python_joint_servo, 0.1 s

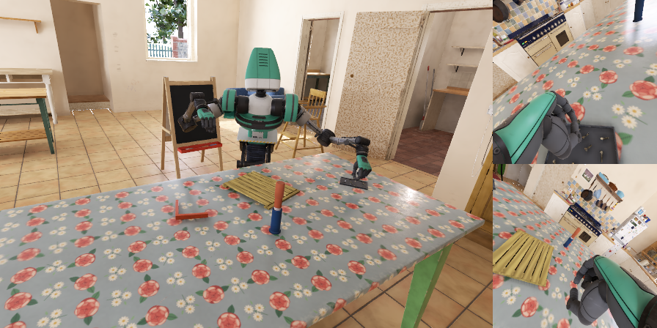R joints 53 54 -11 113 75 -79 -1, 552 -241 1009, 21 14 -97, 79 55 25, 1, tips 18 35 106, 18 59 108, 6 44 74, -10 40 66, -21 39 59. L joints 19 52 21 82 63 -72 -6, 525 547 801, 4 -22 -97, -98 -18 0, 0, tips 18 -40 106, 19 -53 108, 7 -45 63, -11 -43 56, -22 -42 51. Torso joints 169. Base. Camera 1931 0 1424, -92 -3 -38, -6 100 6
right.servo_j([0.927, 0.948, -0.190, 1.974, 1.312, -1.375, -0.018])
right.gripper.move(0.001)
right.move_thumb(0.018, 0.035, 0.106)
right.move_index(0.018, 0.059, 0.108)
right.move_middle(0.006, 0.044, 0.074)
right.move_ring(-0.010, 0.040, 0.066)
right.move_little(-0.021, 0.039, 0.059)
left.servo_j([0.340, 0.904, 0.362, 1.430, 1.104, -1.264, -0.098])
left.gripper.move(0.000)
left.move_thumb(0.018, -0.040, 0.106)
left.move_index(0.019, -0.053, 0.108)
left.move_middle(0.007, -0.045, 0.063)
left.move_ring(-0.011, -0.043, 0.056)
left.move_little(-0.022, -0.042, 0.051)
torso.move(0.169)
base.move(0.000, 0.000, 0.000)

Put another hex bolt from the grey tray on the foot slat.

right.gripper.move(0.002)
right.move_thumb(0.018, 0.034, 0.106)
right.move_ring(-0.010, 0.041, 0.065)
left.servo_j([0.363, 0.889, 0.319, 1.469, 1.112, -1.281, -0.084])
left.move_thumb(0.019, -0.044, 0.103)
left.move_index(0.020, -0.048, 0.105)
left.move_ring(-0.011, -0.044, 0.056)
